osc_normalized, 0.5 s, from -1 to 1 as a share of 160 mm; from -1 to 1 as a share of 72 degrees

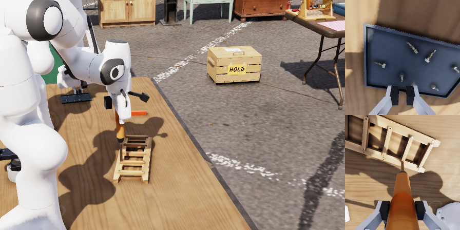R 359 -41 217, 0 0 -100, 5 -100 0, 34. L 271 687 31, 0 0 -100, -97 -26 0, 10. Camera 111 -1511 940, 26 86 -43, 96 -28 2

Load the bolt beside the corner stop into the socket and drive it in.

[0.178, -0.049, 0.045, 0.029, 0.105, 0.002, 1.00, 0.002, -0.001, -0.001, 0.000, 0.000, 0.000, 0.75]
